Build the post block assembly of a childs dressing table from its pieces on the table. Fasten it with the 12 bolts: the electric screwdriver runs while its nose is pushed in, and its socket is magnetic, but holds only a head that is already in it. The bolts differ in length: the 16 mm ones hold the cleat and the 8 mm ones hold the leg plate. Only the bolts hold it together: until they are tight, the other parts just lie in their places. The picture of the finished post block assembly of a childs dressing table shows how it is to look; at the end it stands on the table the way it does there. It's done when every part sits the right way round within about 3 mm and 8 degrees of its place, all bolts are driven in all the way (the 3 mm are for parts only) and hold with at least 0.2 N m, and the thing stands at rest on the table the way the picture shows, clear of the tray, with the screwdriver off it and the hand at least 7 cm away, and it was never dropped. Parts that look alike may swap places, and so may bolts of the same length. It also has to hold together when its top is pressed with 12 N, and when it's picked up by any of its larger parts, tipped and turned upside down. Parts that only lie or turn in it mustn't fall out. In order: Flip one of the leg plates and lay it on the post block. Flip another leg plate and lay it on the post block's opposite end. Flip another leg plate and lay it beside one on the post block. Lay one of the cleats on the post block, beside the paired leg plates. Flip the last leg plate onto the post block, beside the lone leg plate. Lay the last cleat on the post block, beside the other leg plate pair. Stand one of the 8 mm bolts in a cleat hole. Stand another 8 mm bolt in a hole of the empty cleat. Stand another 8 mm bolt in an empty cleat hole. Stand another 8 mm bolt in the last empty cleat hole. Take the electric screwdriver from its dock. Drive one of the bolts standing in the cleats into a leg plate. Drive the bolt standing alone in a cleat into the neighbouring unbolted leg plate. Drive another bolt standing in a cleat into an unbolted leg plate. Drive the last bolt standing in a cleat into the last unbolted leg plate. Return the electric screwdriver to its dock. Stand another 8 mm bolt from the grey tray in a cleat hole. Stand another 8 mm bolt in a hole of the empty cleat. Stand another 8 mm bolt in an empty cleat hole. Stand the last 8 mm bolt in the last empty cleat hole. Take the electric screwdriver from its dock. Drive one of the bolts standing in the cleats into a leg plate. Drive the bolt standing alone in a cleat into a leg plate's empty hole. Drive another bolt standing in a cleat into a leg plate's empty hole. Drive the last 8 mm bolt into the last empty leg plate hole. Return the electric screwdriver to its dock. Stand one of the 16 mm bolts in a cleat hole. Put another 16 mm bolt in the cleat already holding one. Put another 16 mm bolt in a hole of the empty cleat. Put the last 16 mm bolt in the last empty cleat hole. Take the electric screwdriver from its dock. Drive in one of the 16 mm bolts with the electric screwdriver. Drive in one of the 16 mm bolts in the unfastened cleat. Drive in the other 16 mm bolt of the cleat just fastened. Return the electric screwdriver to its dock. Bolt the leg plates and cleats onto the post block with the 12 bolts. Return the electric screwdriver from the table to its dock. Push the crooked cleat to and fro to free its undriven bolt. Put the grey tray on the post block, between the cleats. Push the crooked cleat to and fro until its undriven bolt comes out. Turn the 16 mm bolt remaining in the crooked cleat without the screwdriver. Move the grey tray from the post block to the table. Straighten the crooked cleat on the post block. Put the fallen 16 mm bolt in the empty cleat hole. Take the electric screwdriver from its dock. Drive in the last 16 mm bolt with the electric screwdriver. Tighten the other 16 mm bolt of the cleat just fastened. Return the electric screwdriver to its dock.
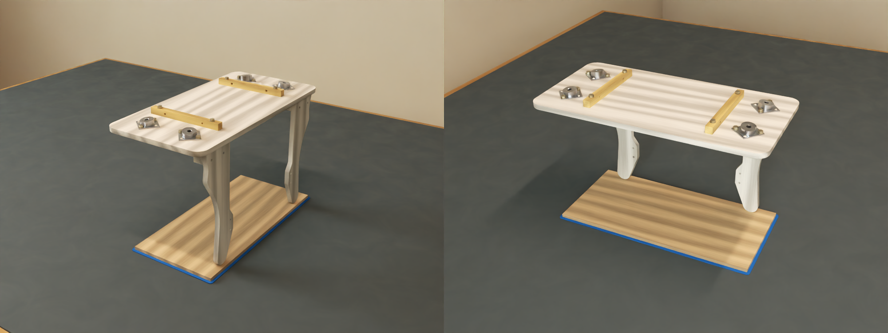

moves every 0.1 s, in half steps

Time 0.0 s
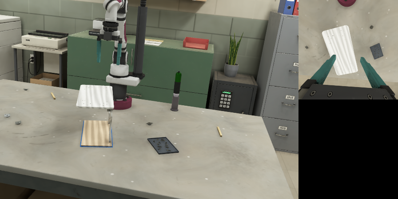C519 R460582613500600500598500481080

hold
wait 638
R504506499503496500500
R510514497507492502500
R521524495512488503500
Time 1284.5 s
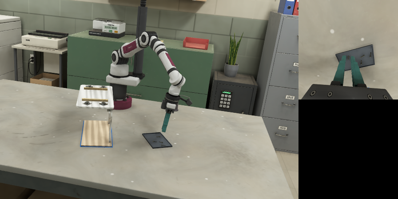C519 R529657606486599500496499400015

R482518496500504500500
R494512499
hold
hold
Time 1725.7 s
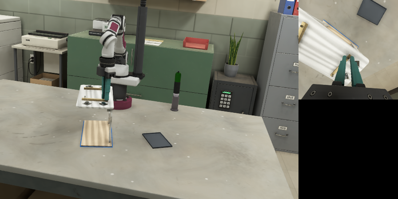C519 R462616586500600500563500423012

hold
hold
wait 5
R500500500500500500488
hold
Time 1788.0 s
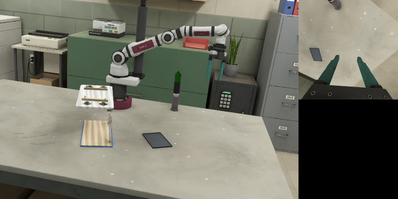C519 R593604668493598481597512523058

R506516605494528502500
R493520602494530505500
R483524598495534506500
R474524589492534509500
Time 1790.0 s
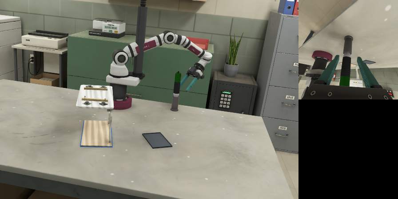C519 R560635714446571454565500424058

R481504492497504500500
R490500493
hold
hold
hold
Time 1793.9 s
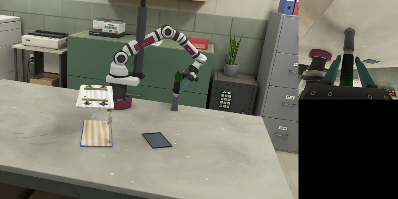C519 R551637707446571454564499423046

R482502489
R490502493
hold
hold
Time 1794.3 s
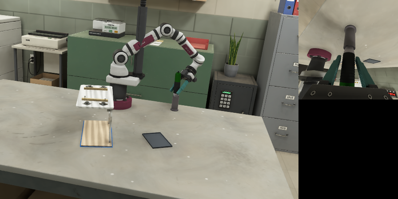C519 R547638704446571454564499423046

R500500500500500500460
R500500500500500500460
R500500500500500500460
R500500500500500500460
R500500500500500500490
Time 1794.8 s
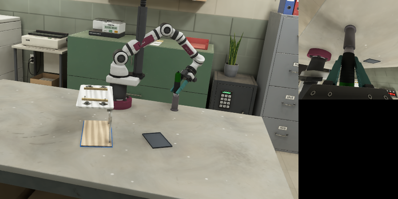C519 R548638704446571454564499423035

R500500500500500500490
R500500500500500500490
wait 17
R500498500
R500494500
R500486500
R502470499
R502450499
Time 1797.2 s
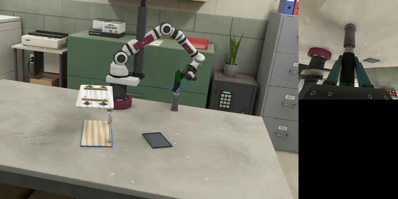C519 R548635704446571454564499423035

R504432499
R505422496
R503422488500502503500
R505430474500504503500
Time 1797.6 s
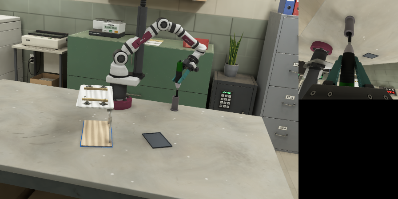C519 R548620703446571455564500423035

R511446454500506500500
R514462435500508497500
R511476414503510498500
R509484401502510496500
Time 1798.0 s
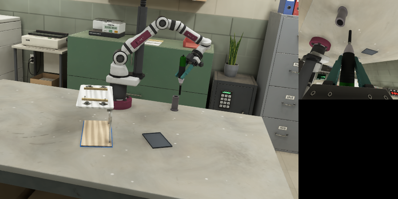C519 R551611690444573460559501419035

R502486399500510497500
R499486401500508497500
R490484403500508497500
R483482400500510497500
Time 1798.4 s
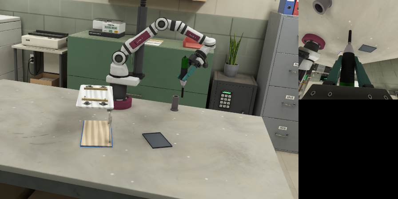C519 R550609670443575466553501415035

R478480399499510498500
R473482400499510498500
R467484402499510498500
R460484403499510498500
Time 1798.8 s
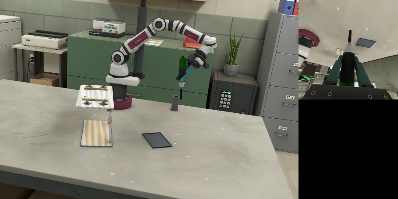C519 R545605649442576471545501411035

R455484406497508500500
R449484408497508500500
R443482410497508500500
R440480412497510500500
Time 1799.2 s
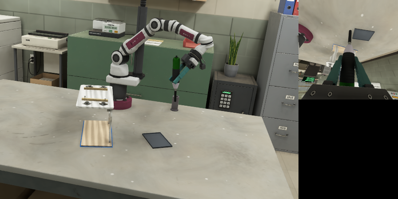C519 R536602632441576475540500408035

R435478416497510502500
R433476420497510502500
R428476426497510502500
R424476432497510502500
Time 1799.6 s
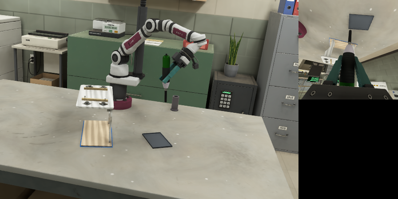C519 R521597613438576479532500405035

R418476436497508502500
R417474442497508502500
R415476449498510504500
R413476453498510504500
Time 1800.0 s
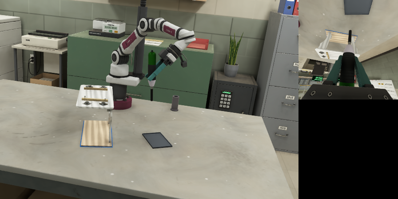C519 R503593600436575483525499403035

R408476456498510504500
R405474459499510506500
R403474463499510506500
R401476467499510506500
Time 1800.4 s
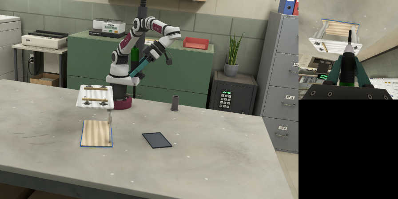C519 R484588592433573488517499401035

R399478471499510506500
R405480476499510506500
R417486482499508506500
R432494488498506504500
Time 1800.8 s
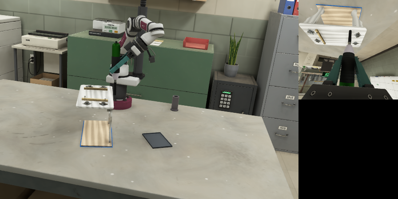C519 R466584587431572492510500401035

R452504493500504503500
R472510496
R489512498501502502500
R497508500
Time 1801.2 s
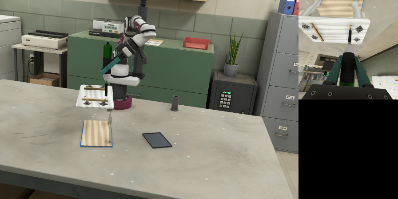C519 R457586586429570495508500400035

R500504500
hold
hold
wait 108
R500500500
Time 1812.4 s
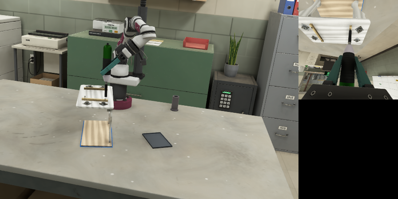C519 R457587585429570495507500400035

R498504501
R498506501
R498506501
R500506500
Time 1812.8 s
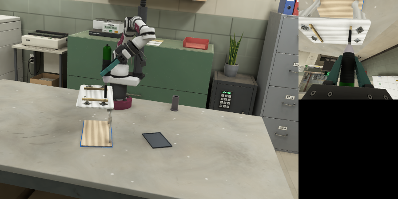C519 R456588586429570495507500400035

R500504500
R500504500
hold
R500502500
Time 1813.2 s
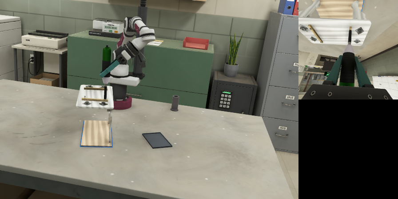C519 R456589585429570495507500400035

hold
hold
hold
hold
R500502500
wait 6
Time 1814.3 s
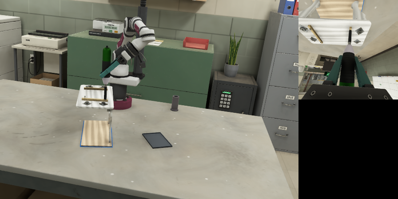C519 R456589585429570495507500400035

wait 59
R502498499500496500500
R500498497500482500500
R502498496500470500500
R502498493500466500500
